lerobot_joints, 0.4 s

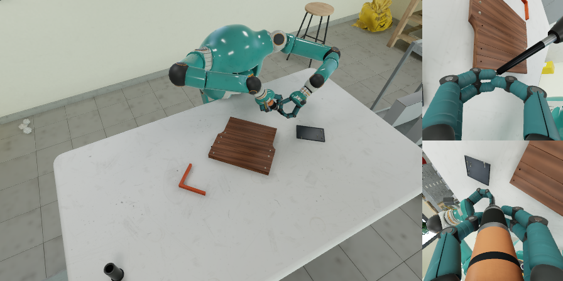R joints 137 72 -99 116 -47 44 -14, 445 -13 212, -4 64 -77, -36 -73 -58, 25, tips 0 -22 145, 12 22 146, -12 19 146. L joints 73 73 -44 122 -74 52 -72, 437 67 106, 1 -74 -67, -62 -53 58, 0, tips 0 6 129, 12 -4 130, -12 -3 130. Torso joints 372. Base. Camera 1151 -687 1065, -58 27 -77, 44 90 -1
{"right_j1.pos": 137.1, "right_j2.pos": 71.9, "right_j3.pos": -98.9, "right_j4.pos": 116.2, "right_j5.pos": -46.6, "right_j6.pos": 43.6, "right_j7.pos": -13.6, "right_grip.pos": 20, "right_thumb_x.pos": 0.0, "right_thumb_y.pos": -21.9, "right_thumb_z.pos": 145.1, "right_index_x.pos": 11.5, "right_index_y.pos": 22.2, "right_index_z.pos": 146.4, "right_middle_x.pos": -11.5, "right_middle_y.pos": 19.1, "right_middle_z.pos": 145.8, "left_j1.pos": 73.0, "left_j2.pos": 72.8, "left_j3.pos": -44.2, "left_j4.pos": 121.9, "left_j5.pos": -74.4, "left_j6.pos": 52.2, "left_j7.pos": -72.4, "left_grip.pos": 0, "left_thumb_x.pos": 0.0, "left_thumb_y.pos": 6.0, "left_thumb_z.pos": 128.7, "left_index_x.pos": 11.5, "left_index_y.pos": -3.5, "left_index_z.pos": 129.9, "left_middle_x.pos": -11.5, "left_middle_y.pos": -3.1, "left_middle_z.pos": 129.7, "t1.pos": 372.3, "forward.pos": 0.0, "left.pos": 0.0, "turn_left.pos": 0.0}

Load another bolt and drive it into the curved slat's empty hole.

{"right_j1.pos": 137.1, "right_j2.pos": 71.5, "right_j3.pos": -99.0, "right_j4.pos": 116.2, "right_j5.pos": -46.9, "right_j6.pos": 43.3, "right_j7.pos": -13.2, "right_grip.pos": 8, "right_thumb_x.pos": 0.0, "right_thumb_y.pos": -7.8, "right_thumb_z.pos": 140.0, "right_index_x.pos": 11.5, "right_index_y.pos": 9.1, "right_index_z.pos": 142.3, "right_middle_x.pos": -11.5, "right_middle_y.pos": 10.1, "right_middle_z.pos": 142.8, "left_j1.pos": 73.0, "left_j2.pos": 72.8, "left_j3.pos": -44.2, "left_j4.pos": 121.9, "left_j5.pos": -74.4, "left_j6.pos": 52.2, "left_j7.pos": -72.4, "left_grip.pos": 0, "left_thumb_x.pos": 0.0, "left_thumb_y.pos": 4.4, "left_thumb_z.pos": 128.0, "left_index_x.pos": 11.5, "left_index_y.pos": -2.5, "left_index_z.pos": 129.4, "left_middle_x.pos": -11.5, "left_middle_y.pos": -1.3, "left_middle_z.pos": 128.7, "t1.pos": 372.4, "forward.pos": 0.0, "left.pos": 0.0, "turn_left.pos": 0.0}
